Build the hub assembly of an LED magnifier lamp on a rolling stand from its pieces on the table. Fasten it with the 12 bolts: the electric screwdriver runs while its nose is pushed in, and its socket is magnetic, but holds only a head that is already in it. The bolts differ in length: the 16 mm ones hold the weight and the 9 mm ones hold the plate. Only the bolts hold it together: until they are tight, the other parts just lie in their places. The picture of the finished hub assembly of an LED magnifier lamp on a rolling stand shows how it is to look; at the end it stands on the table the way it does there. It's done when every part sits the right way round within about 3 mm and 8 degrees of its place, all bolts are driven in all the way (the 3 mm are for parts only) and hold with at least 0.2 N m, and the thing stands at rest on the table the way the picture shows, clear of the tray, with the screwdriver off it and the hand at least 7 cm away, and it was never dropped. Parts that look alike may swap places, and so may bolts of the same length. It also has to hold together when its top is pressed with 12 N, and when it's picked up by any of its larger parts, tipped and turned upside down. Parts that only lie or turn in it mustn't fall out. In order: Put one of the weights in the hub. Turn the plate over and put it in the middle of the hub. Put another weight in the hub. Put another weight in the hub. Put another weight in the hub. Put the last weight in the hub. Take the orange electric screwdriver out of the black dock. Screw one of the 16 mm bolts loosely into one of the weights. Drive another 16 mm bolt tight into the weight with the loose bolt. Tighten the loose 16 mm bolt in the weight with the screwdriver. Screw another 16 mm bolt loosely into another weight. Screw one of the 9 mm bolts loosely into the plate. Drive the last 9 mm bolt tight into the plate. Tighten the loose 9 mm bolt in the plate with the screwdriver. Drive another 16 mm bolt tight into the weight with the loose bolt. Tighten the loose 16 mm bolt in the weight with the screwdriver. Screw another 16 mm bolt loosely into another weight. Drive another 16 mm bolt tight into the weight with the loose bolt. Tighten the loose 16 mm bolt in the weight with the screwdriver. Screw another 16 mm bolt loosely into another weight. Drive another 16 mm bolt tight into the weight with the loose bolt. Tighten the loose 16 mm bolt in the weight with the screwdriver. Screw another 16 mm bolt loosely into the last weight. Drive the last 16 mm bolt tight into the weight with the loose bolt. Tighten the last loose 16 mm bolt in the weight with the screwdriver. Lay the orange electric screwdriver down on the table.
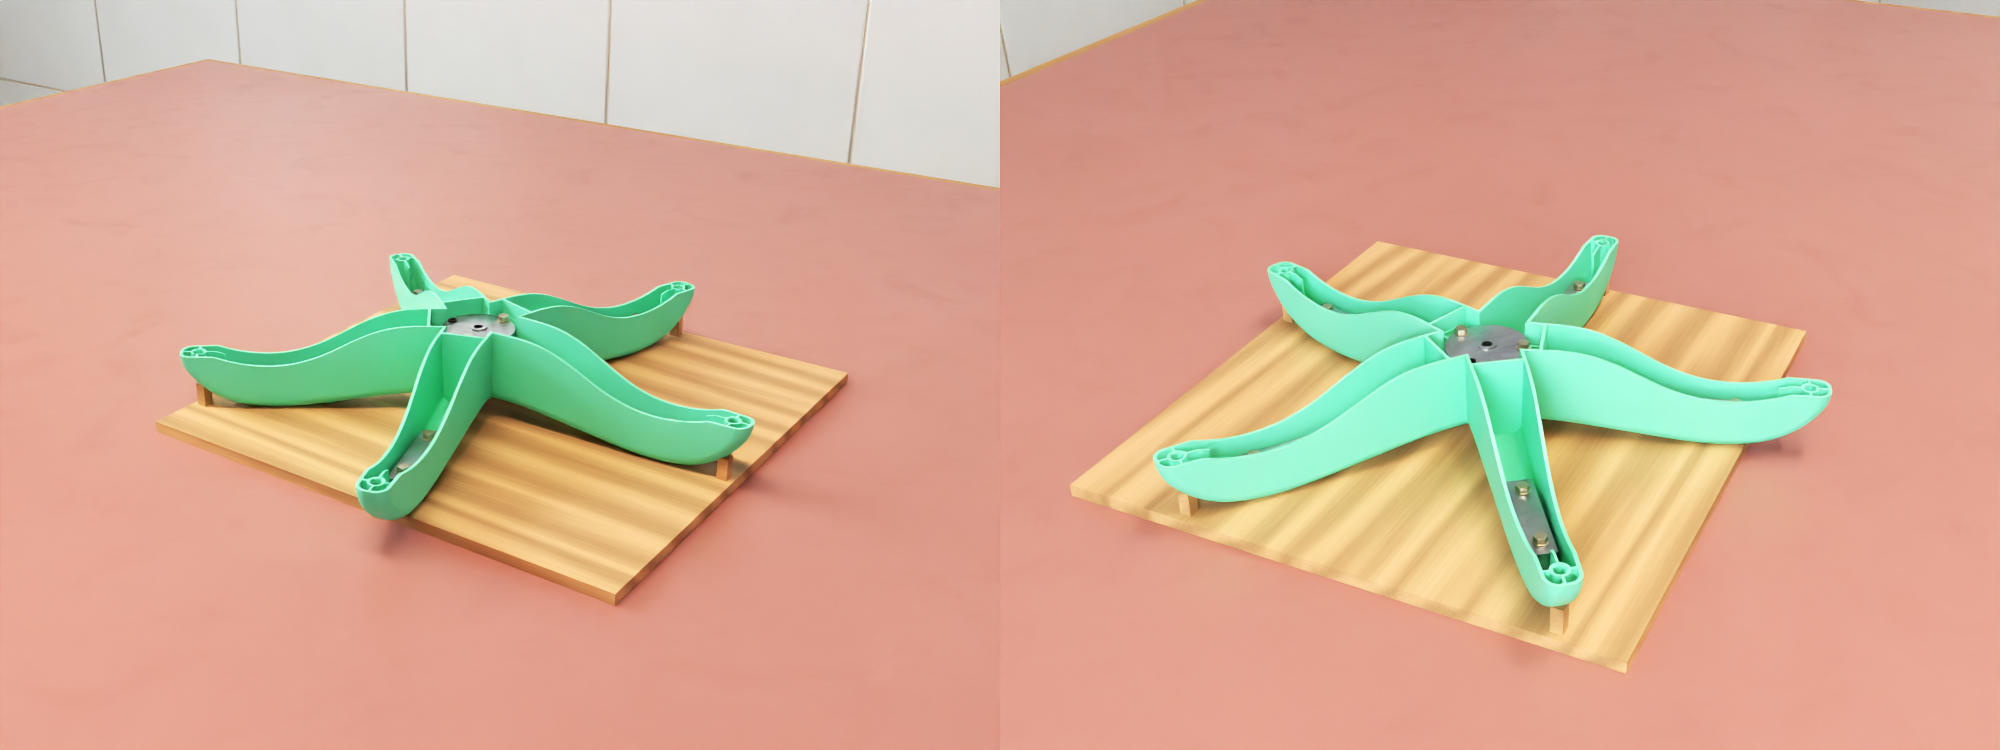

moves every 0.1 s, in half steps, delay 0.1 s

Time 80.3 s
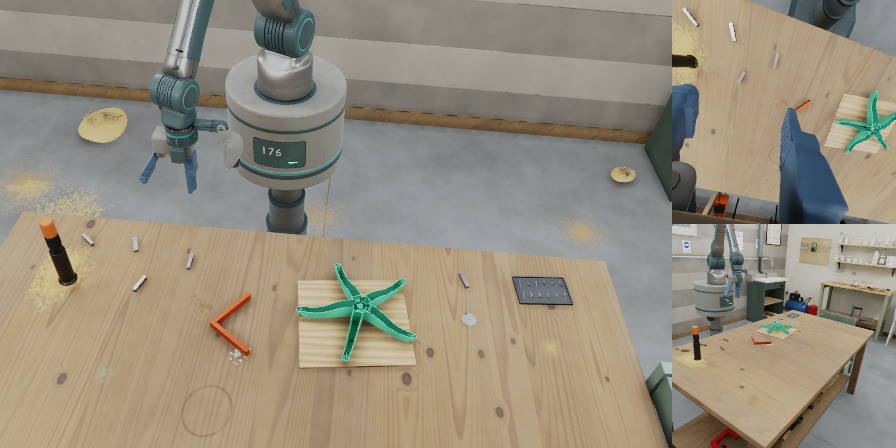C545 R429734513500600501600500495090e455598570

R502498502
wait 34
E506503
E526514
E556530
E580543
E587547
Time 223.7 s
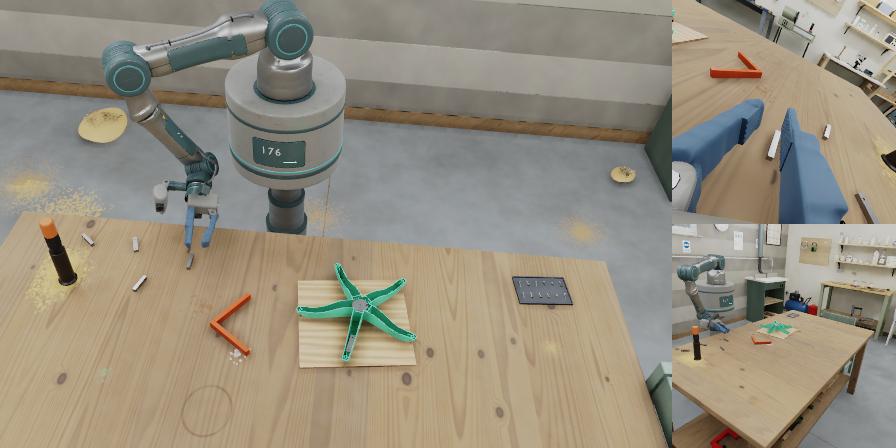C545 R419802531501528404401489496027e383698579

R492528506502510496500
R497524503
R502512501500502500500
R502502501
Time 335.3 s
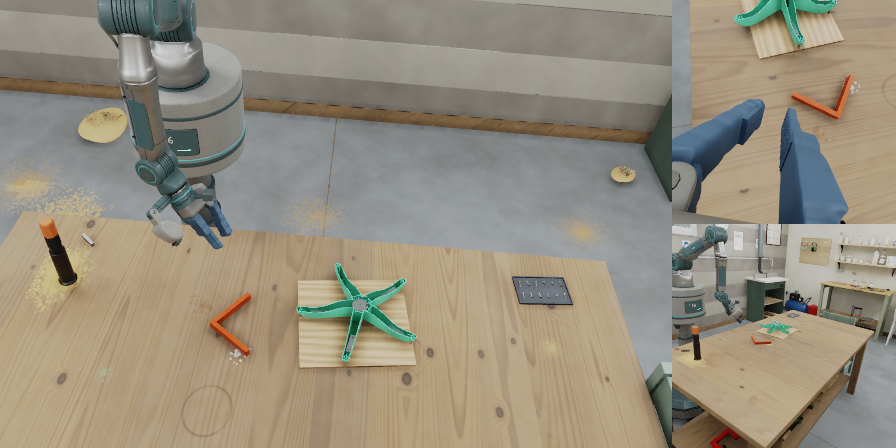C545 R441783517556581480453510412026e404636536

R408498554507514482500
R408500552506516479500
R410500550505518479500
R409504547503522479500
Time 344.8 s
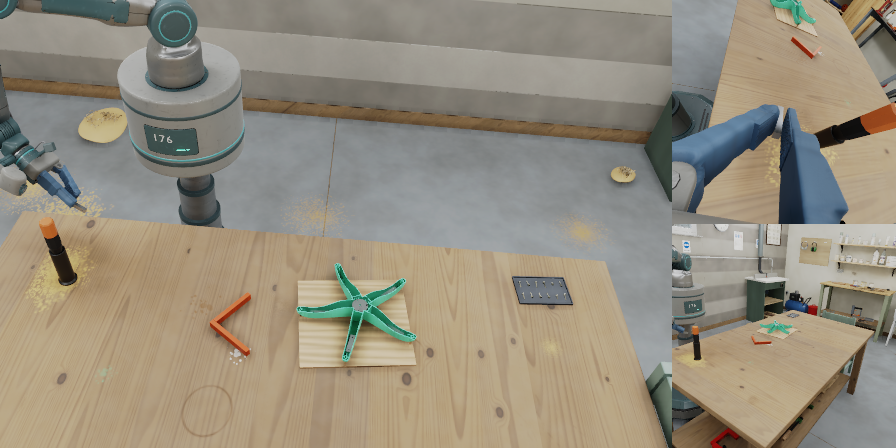C545 R343780545573559465472479406008e317650580

R504458501500472526500
R504462499499472524500
R506464499498472524500
R506468502499472525500
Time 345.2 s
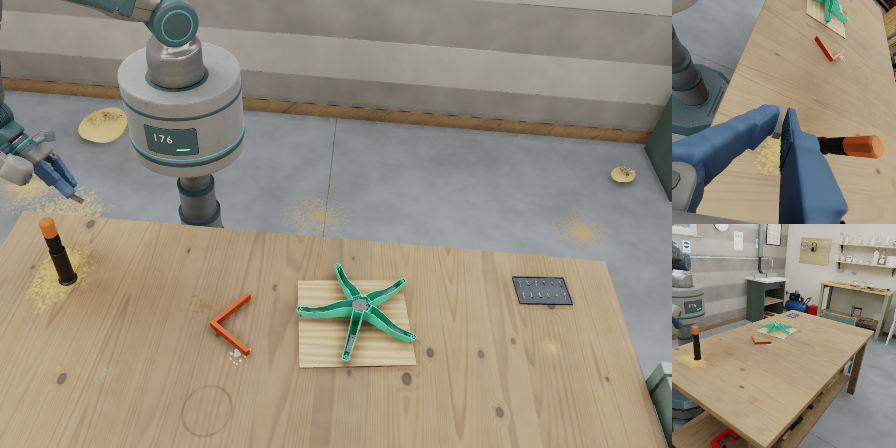C545 R343772545566572478495475403008e327635577

R505468504498472527500
R505472504497472525500
R505474504496472524500
R505474502497470525500
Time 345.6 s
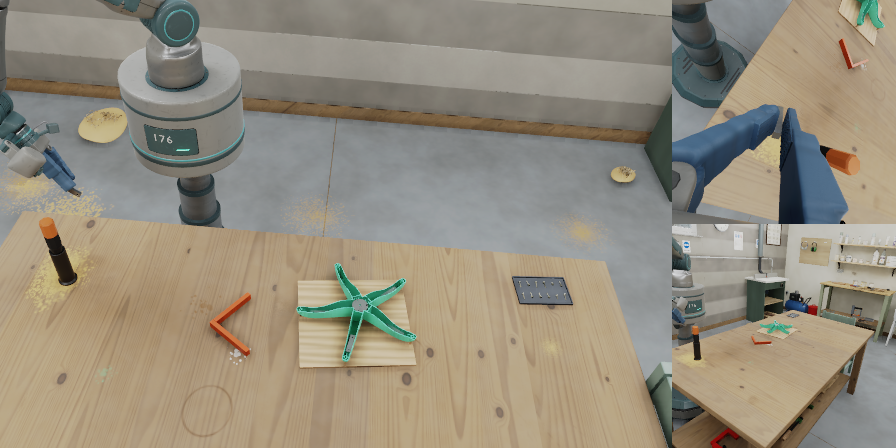C545 R344766545555583489519475405008e337624575

R505474503496470525500
R507478504498470524500
R505482503497470524500
R505484503497470522500
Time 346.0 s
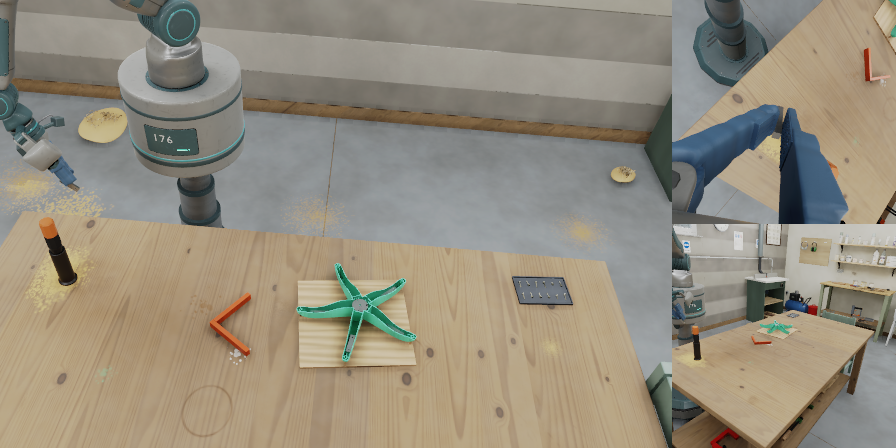C545 R345762545543590497540478411008e347616574

R505486504496470522500
R505488504495470522500
R504490504494470522500
R503492503495470520500
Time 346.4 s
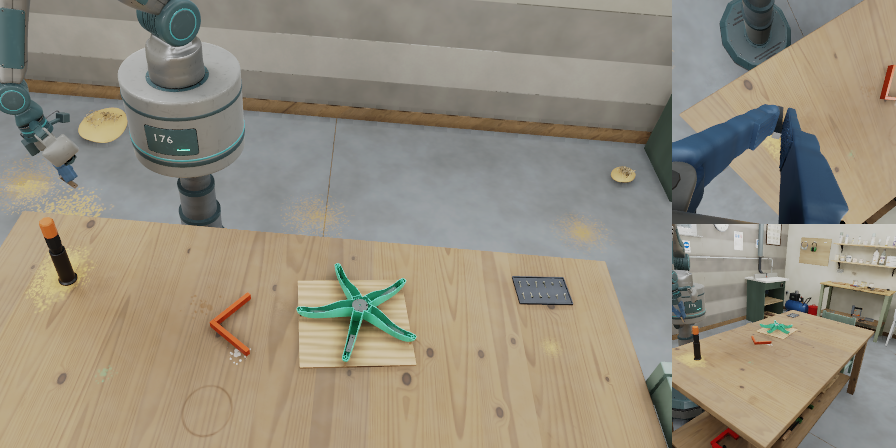C545 R345759546526597502564485425008e355610574

R503494503494468520500
R504496505494468518500
R505500504493468518500
R503504505493468519500
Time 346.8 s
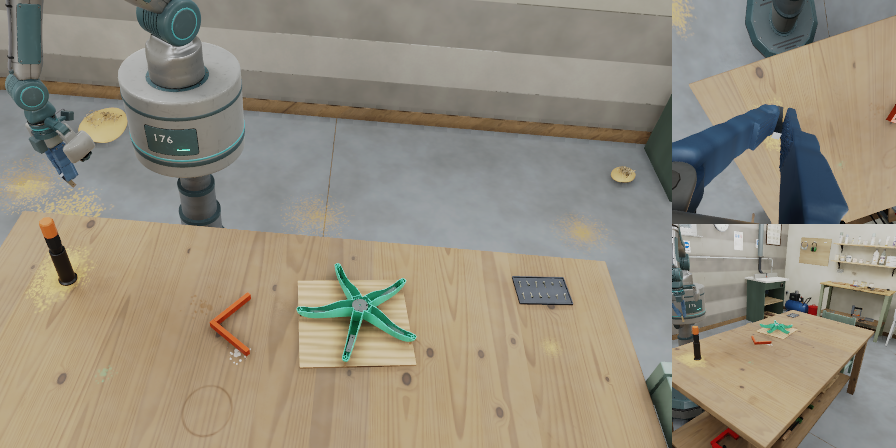C545 R346758546512599502581492442008e361607574

R502508503494466518500
R502514504492466515500
R502520504492466512500
R502526506491466510500
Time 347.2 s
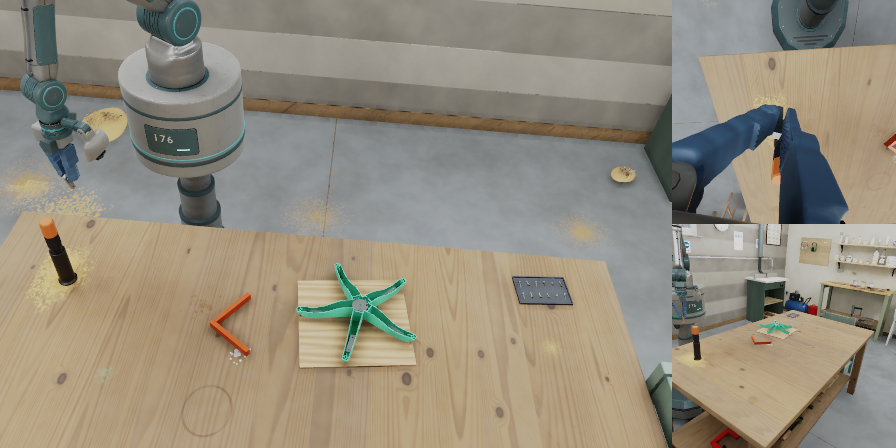C545 R346760546501600499592499461008e364606573

R502530506490466509500
R501534506492470508500
R503536504493474503500
R502542502490476501500
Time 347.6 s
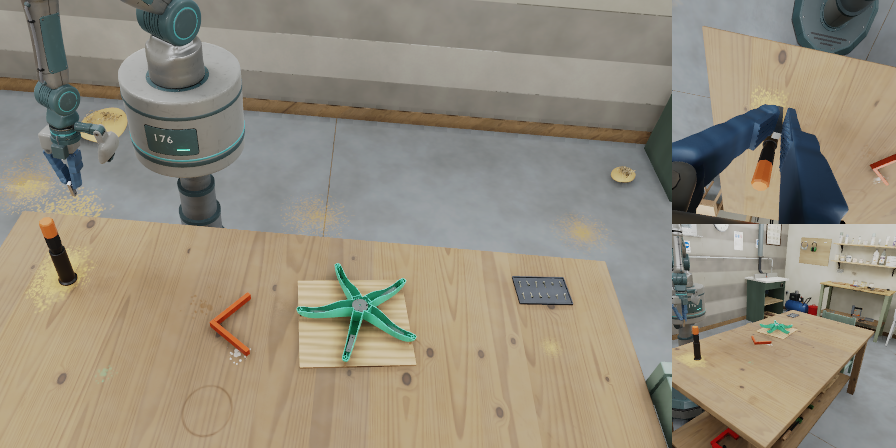C545 R346766547495600492599504484008e361610569

R502560504488472497500
R500578504486470495500
R502590504484474494500
R502586502484482493500
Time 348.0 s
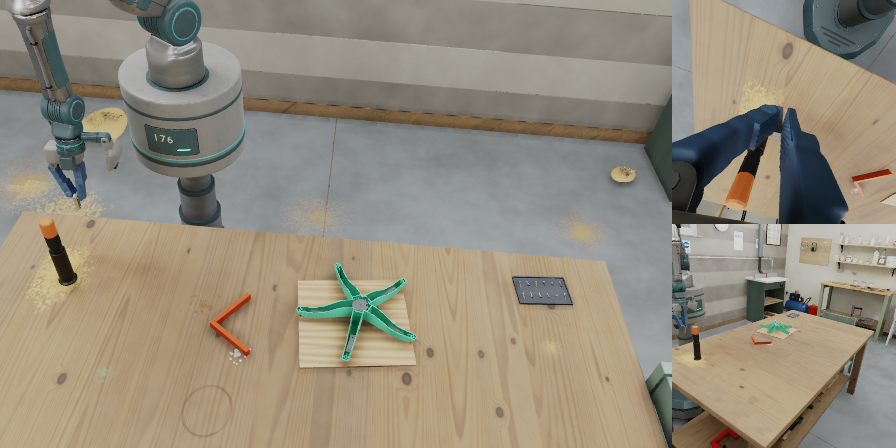C545 R346780547498599483600503506008e351622563

R500576502488488495500
R498562502493492495500
R499550504494494497500
R500538502494496497500
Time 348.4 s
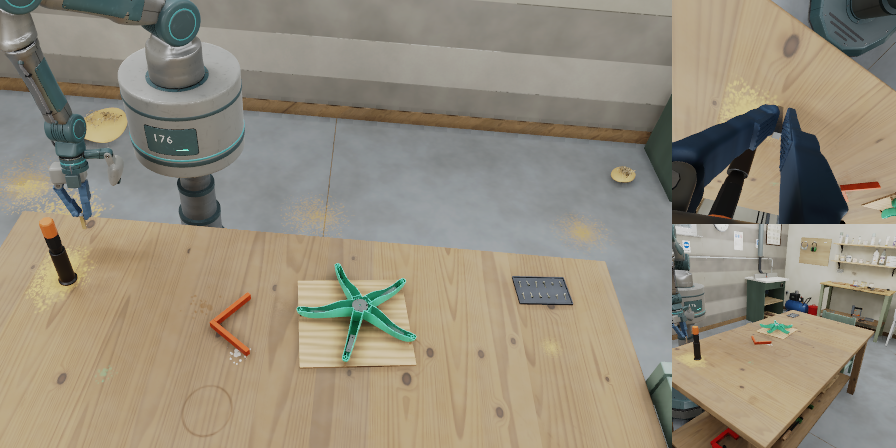C545 R345797547505597475599499517008e338639559

R500532502
R502530502496498497500
R504530503
R504524501
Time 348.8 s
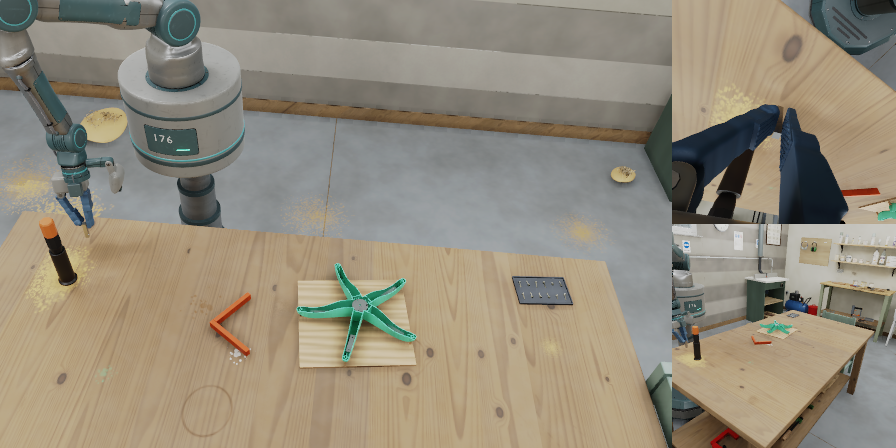C545 R345805547507596473598498519008e334648559

R504512503
hold
hold
hold
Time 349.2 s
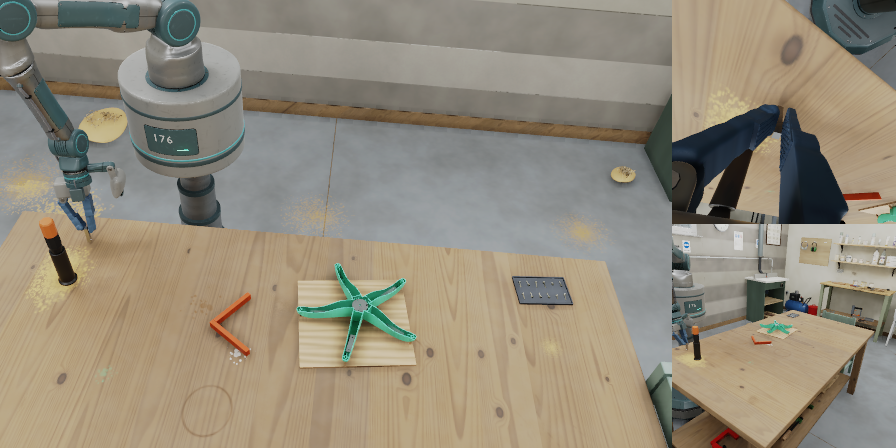C545 R346808547508596472598498519008e332652558

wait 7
R502498500498498500500
hold
hold
hold
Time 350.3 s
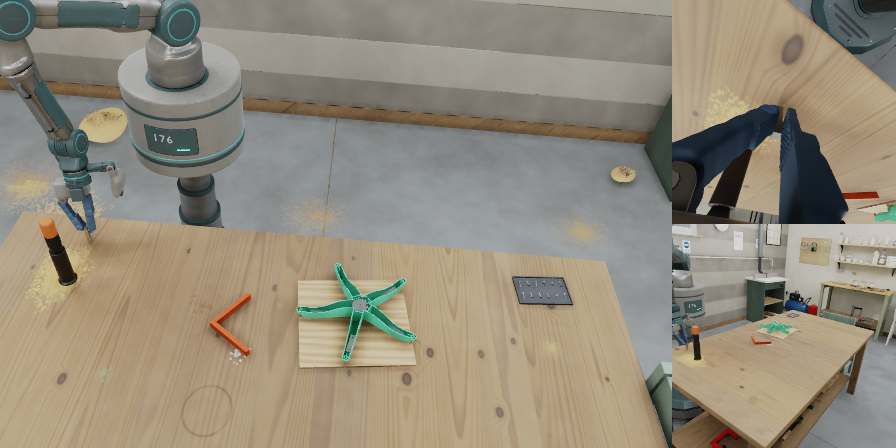C545 R346808547508595471598497520008e332652558

R502502502
R502506502
R502508502
R502506502
hold
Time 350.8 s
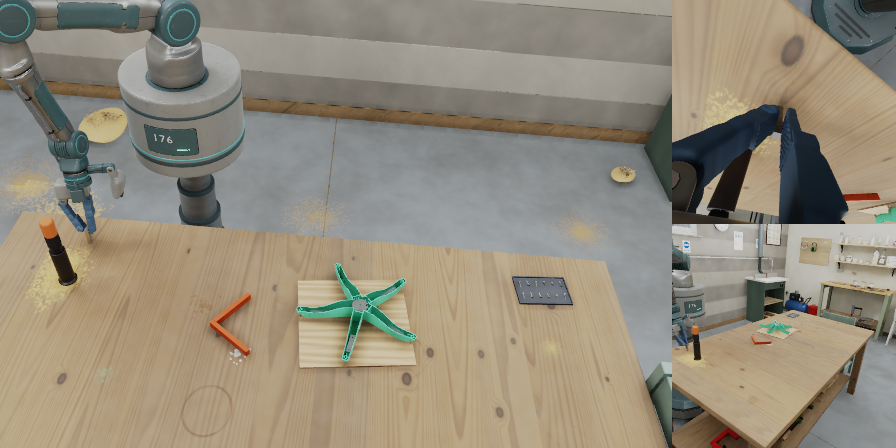C545 R345810547508595471598497520008e332654558

R502500502
R504500503
R504500501
R504500501
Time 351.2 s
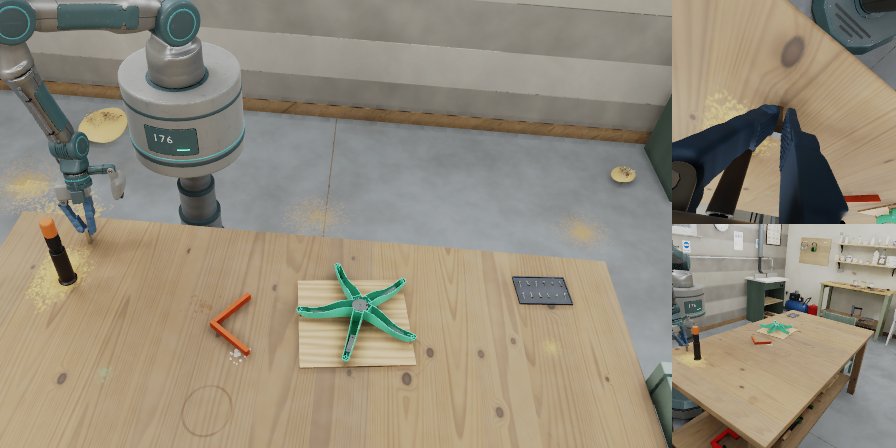C545 R345811547508595471598497520008e331655558

R502500500
R502502502
R502498502
hold
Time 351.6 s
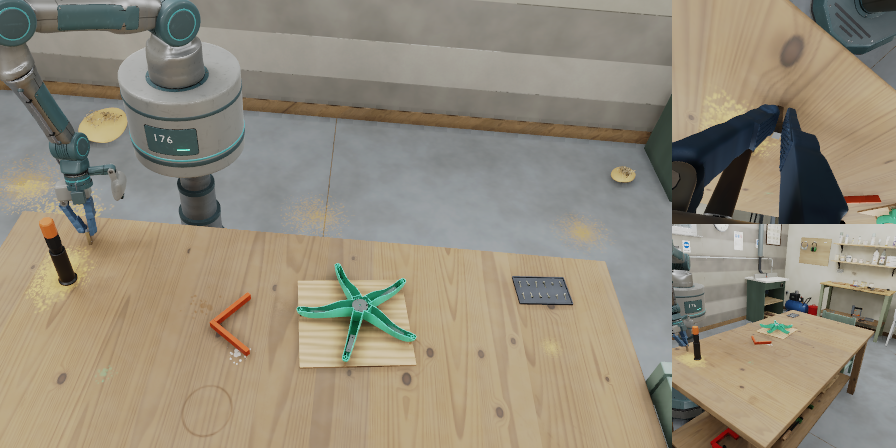C545 R346811547508595471598497520008e331655557

hold
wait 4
R502498500500500500515
R502498500500500500507
hold
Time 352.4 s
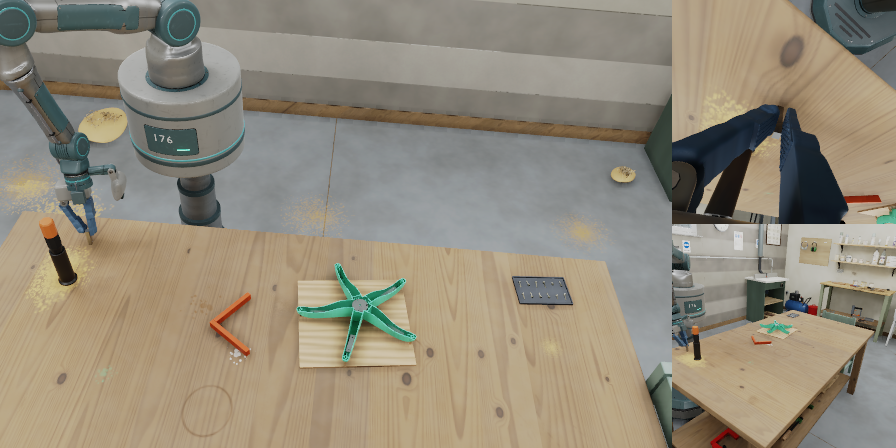C545 R346811547508595472598497520012e331655557

hold
R502498502500500500510
hold
hold
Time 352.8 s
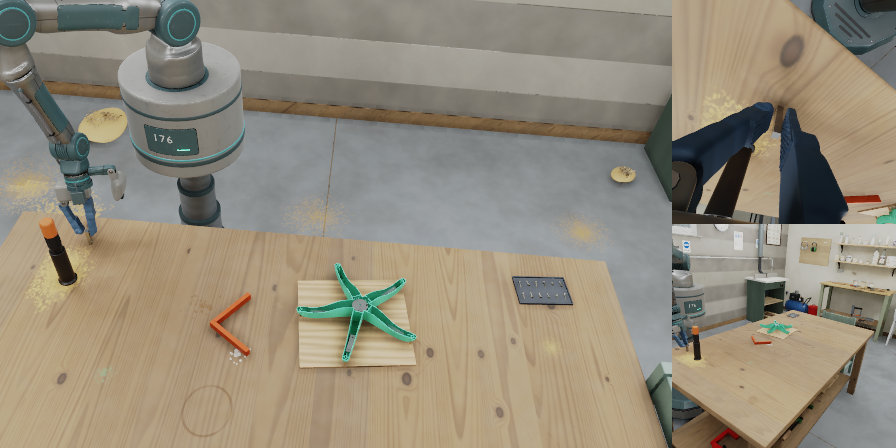C545 R346811547509596472598497520016e332655557

hold
hold
R504498503
R506494501
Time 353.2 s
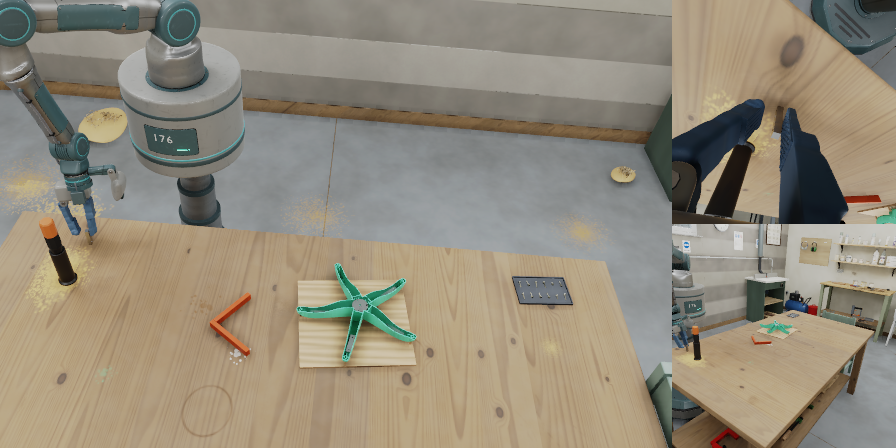C545 R346811547509596472598497520026e331655557

R506486501
R502476500
R502468502
R500466502
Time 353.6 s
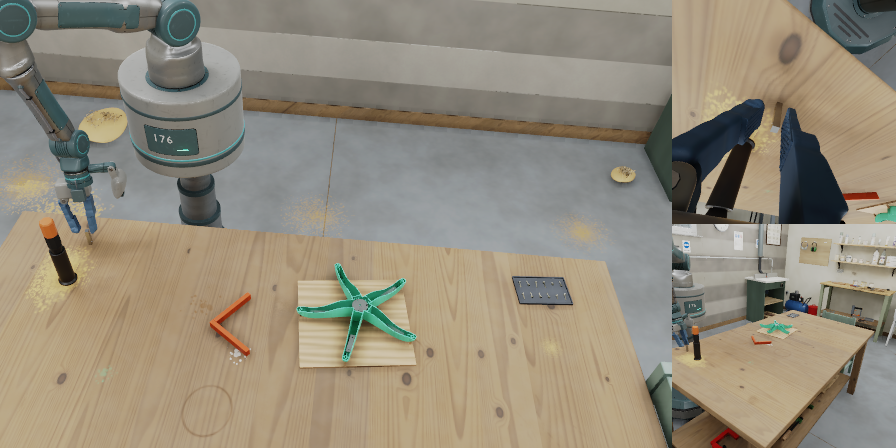C545 R346808547509596472598497520026e332653558

R502468502
R502476500
R502486500
hold
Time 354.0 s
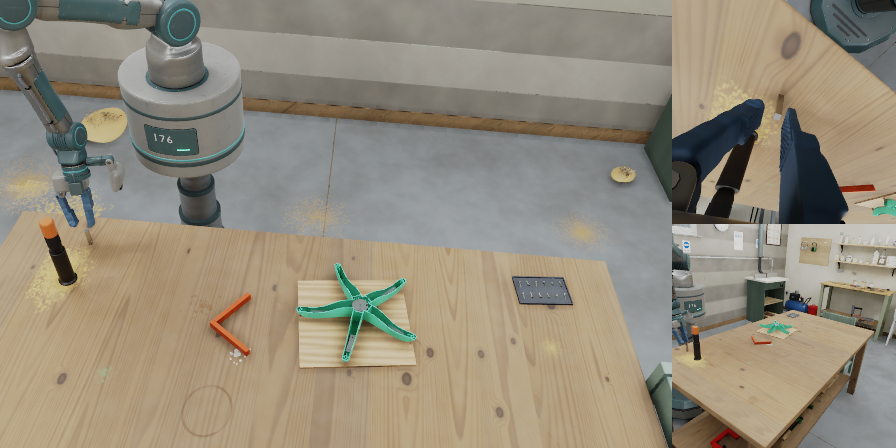C545 R346803547508596472598497520026e334647559

hold
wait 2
R504496501500506500500
R504488501502516500500
R504480499504526501500
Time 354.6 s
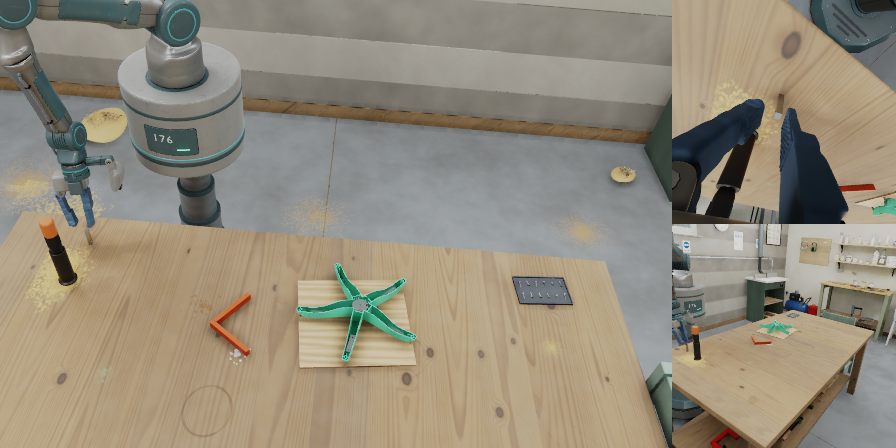C545 R346802547508596472598497520026e334646559

R506478499504534501500
R504482498504538500500
R504484498504538498500
R504486496504538500500
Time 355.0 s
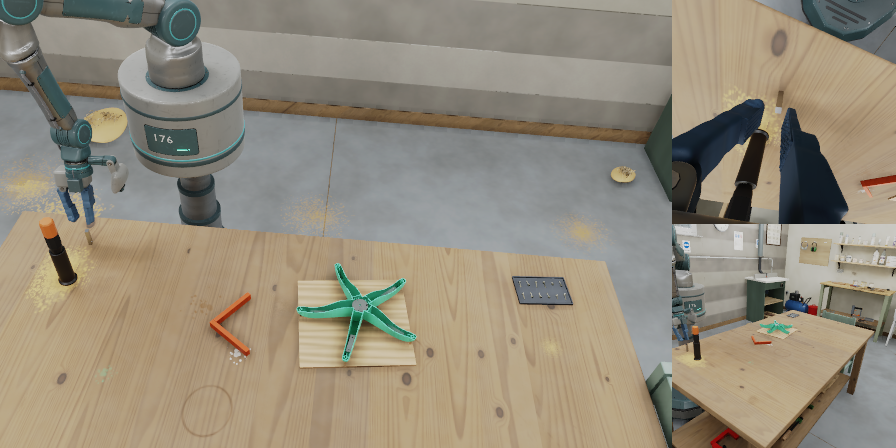C545 R347799546502596473600497496026e339642557

R504488498502538500500
R506490499502538502500
R504492499502538501500
R504494499503540501500
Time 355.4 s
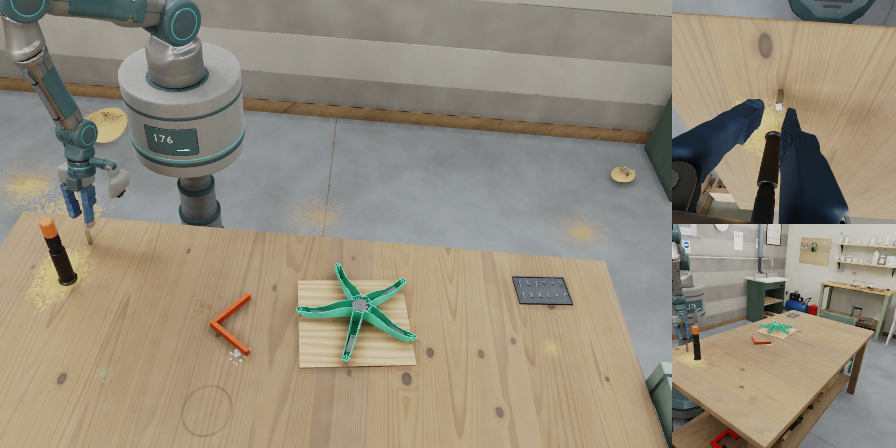C545 R347797546496597475596497472026e344640554

R504496498500540500500
R504496498501538502500
R502498496501538502500
R502500496499538503500
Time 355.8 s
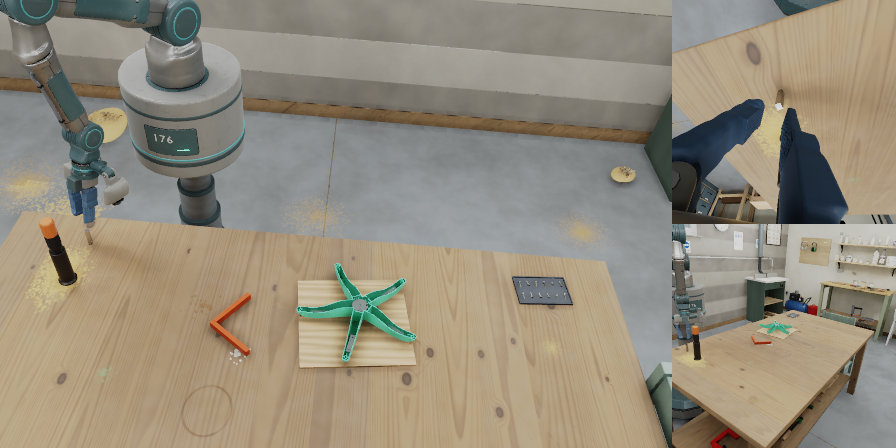C545 R348796545488597480582498443026e350639550

R503502498500538503500
R503502497500538503500
R503504497497538503500
R503506497497538503500
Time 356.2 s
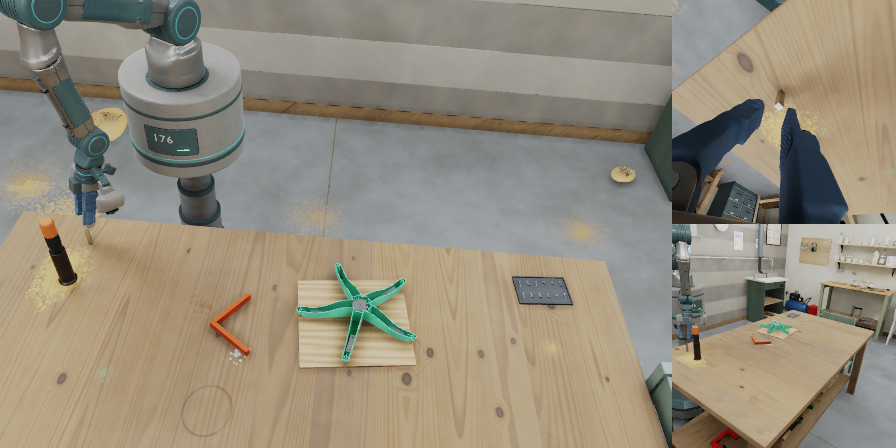C545 R348797544482597484563499423026e355640547

R501510498498538503500
R500510496498538503500
R500512496498536504500
R502512496497532503500
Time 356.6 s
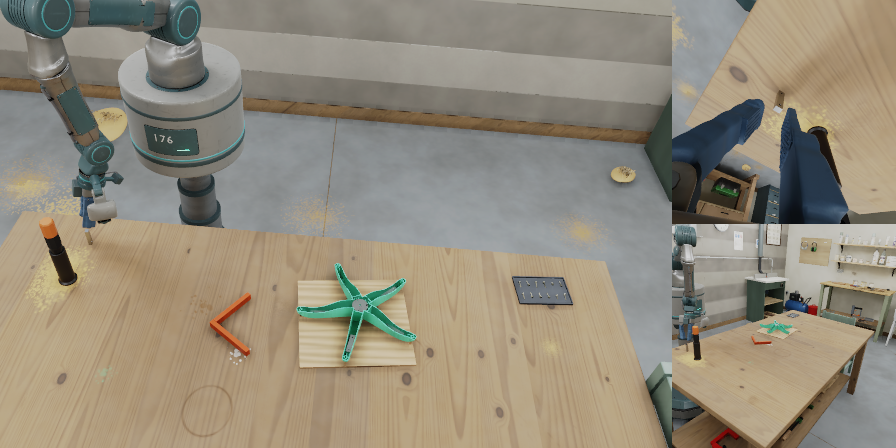C545 R348799543476596488540499408026e359643543

R503514499497526503500
R502510501499518504500
R501504502500510502500
R502500502
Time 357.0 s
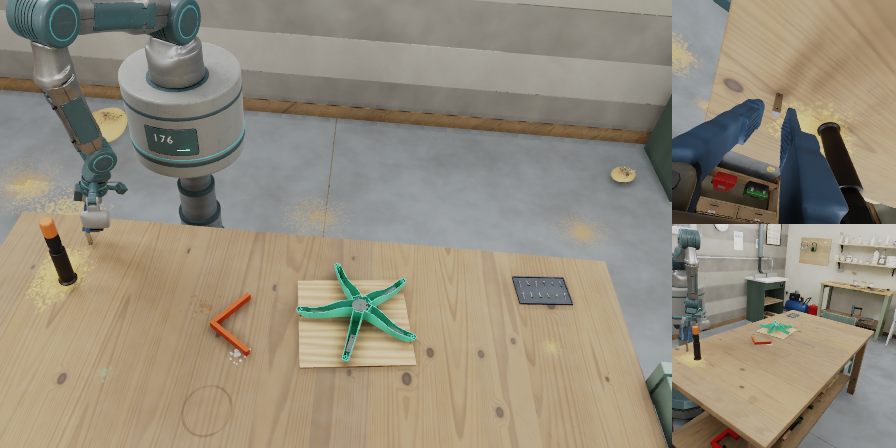C545 R348802542472596492521498402026e362646540

hold
hold
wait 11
R502500502
R500506502
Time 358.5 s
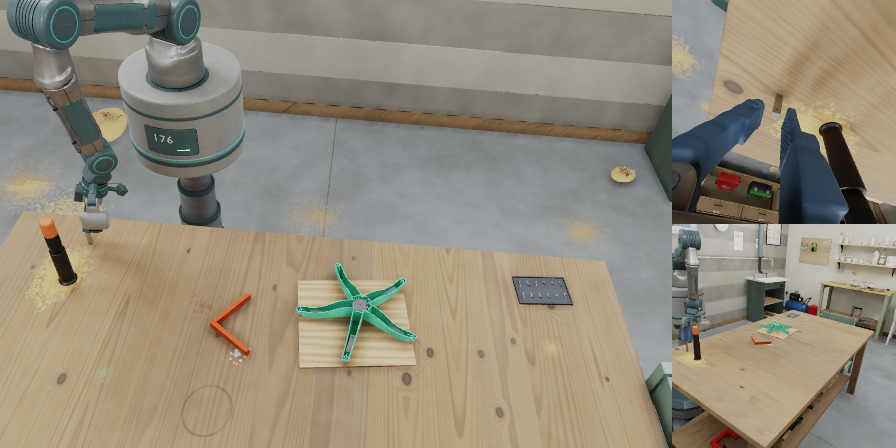C545 R347803542472596492520498402026e362646540

R499514504
R499518504
R501518504
R502518502
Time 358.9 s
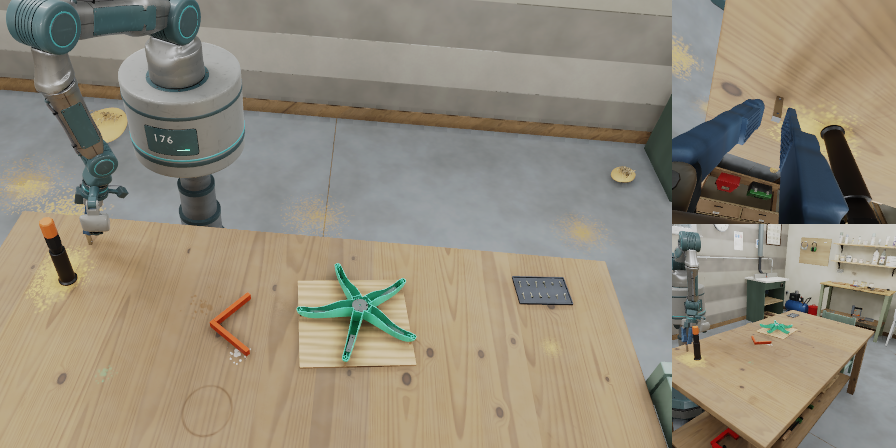C545 R347805542472596492519498402026e361649539

R502518500
R504520501
R504518501
hold
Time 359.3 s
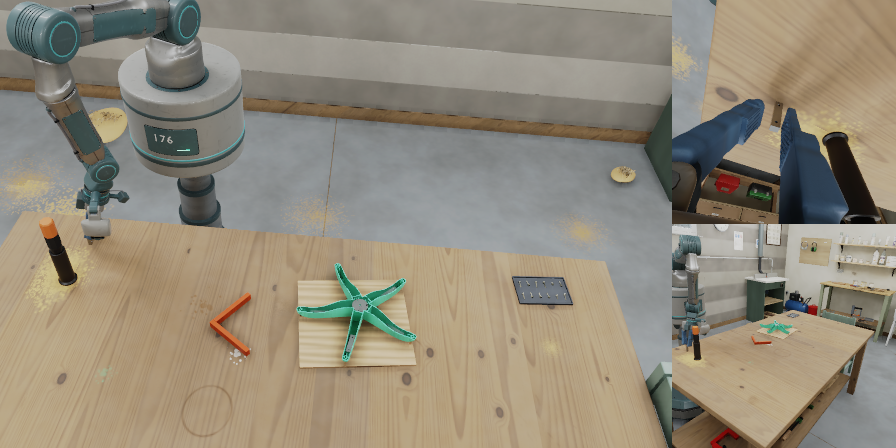C545 R347809542472596493519498402026e361654537

R502500502
R502496502500500500489
hold
hold
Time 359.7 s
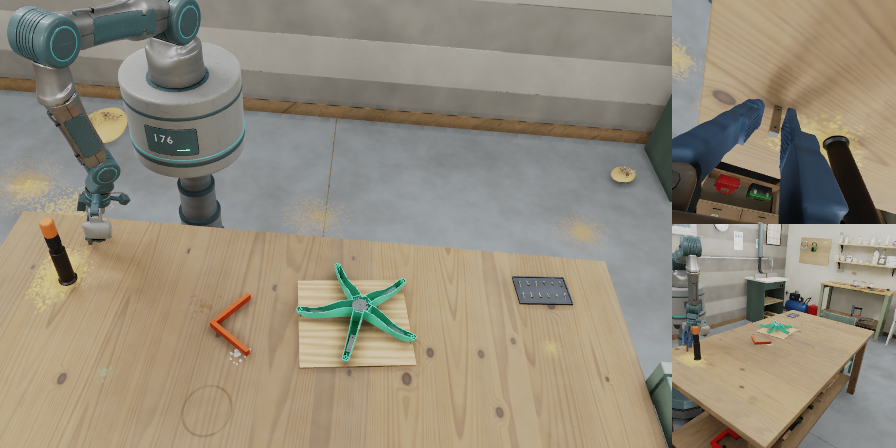C545 R347811542472596493520498402026e361655537

hold
R502498502500500500494
hold
hold
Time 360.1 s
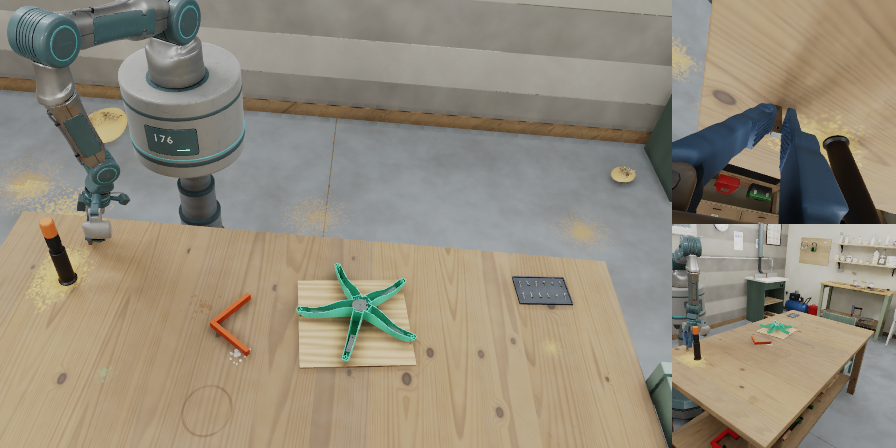C545 R347811542472596493519498402012e361655537

R502498500500500500494
R502498500500500500494
R502498500498500502494
hold
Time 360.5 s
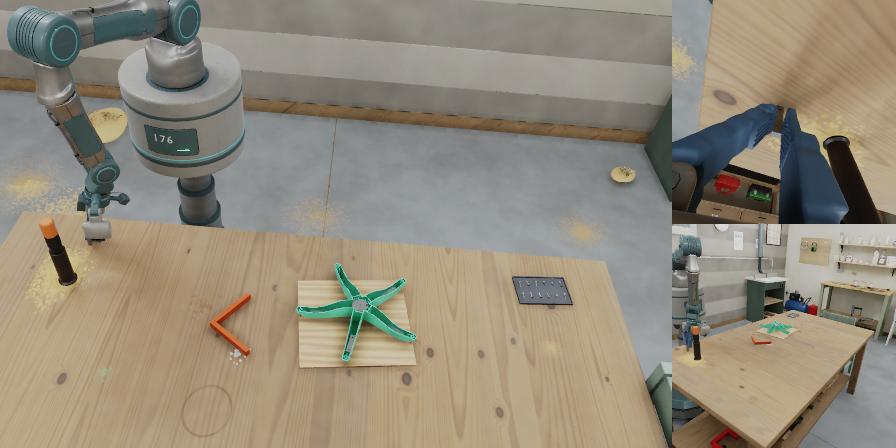C545 R347811542472596493519498402011e361655537

hold
R500494502
R500490502
R500486502
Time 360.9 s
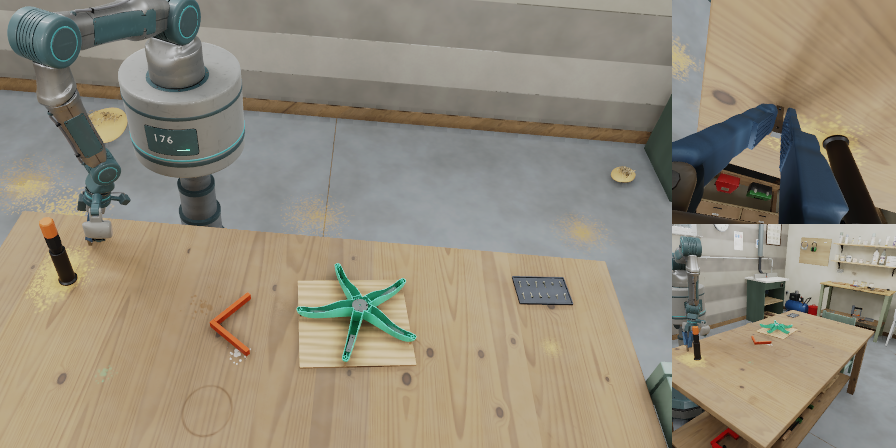C545 R347811542471595492519498402011e361655537

R501482504
R501478504
R502478502
hold
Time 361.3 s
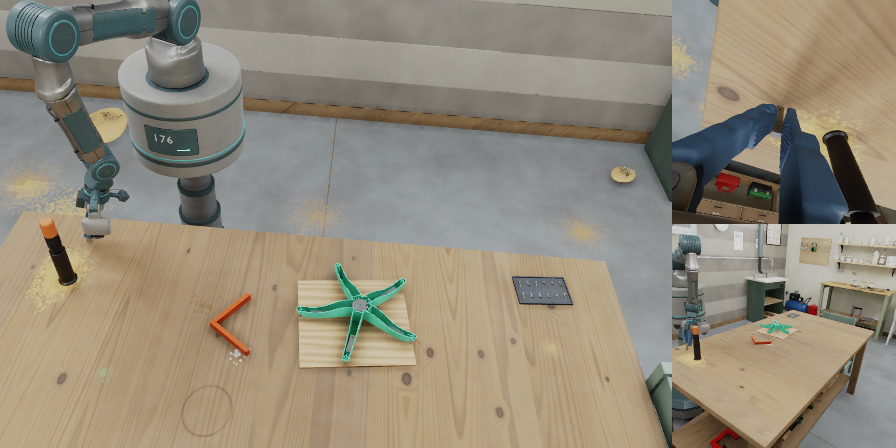C545 R347808543471596492519498402011e361652538

hold
hold
hold
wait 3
R506490501
